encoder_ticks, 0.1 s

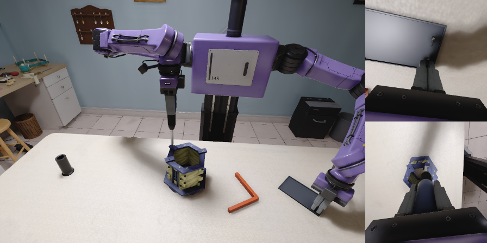R joints 117 66 80 130 71 114 112, 373 -207 324, -1 2 -100, -100 -7 0, 34. L joints 63 69 89 100 -86 -68 10, 474 338 22, 11 -10 -99, 67 74 0, 6. Torso joints 779. Base. Camera 889 -95 620, -82 -12 -56, -15 99 1
3381,2796,2961,3526,2857,3350,3322,34,2759,2831,3059,3186,1072,1280,2163,6,779,0,0,2048

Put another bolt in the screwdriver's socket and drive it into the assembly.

3377,2799,2958,3530,2853,3345,3325,25,2756,2826,3056,3179,1067,1288,2160,8,779,0,0,2048
